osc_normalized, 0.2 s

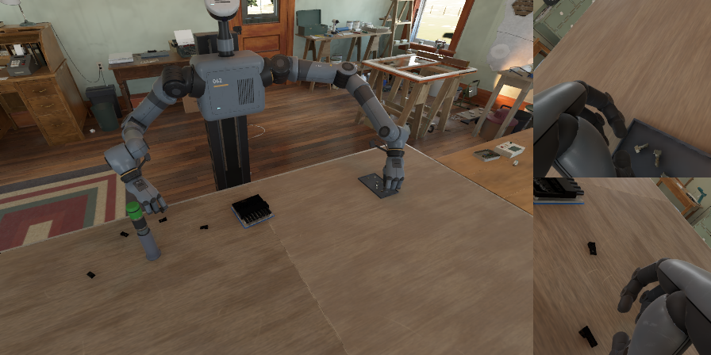R 399 -404 68, 0 -1 -100, 88 47 -1, 11, tips 17 27 107, 26 65 109, 6 44 75, -13 41 66. L 594 480 24, 0 -1 -100, -87 49 0, 5, tips 17 -31 108, 25 -61 109, 6 -44 75, -13 -40 67. Base. Camera 1181 -288 722, -74 30 -60, 38 92 -2

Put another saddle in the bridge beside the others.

[0.008, -0.010, -0.002, -0.003, -0.001, 0.231, 0.77, 0.000, 0.000, 0.000, 0.000, 0.000, 0.000, 0.000, 0.000, 0.000, 0.000, 0.000, 0.000, 0.000, 0.000, 0.000, 0.000, 0.000, 0.000, 0.91, 0.000, 0.000, 0.000, 0.000, 0.000, 0.000, 0.000, 0.000, 0.000, 0.000, 0.000, 0.000, 0.000, 0.000, 0.000]
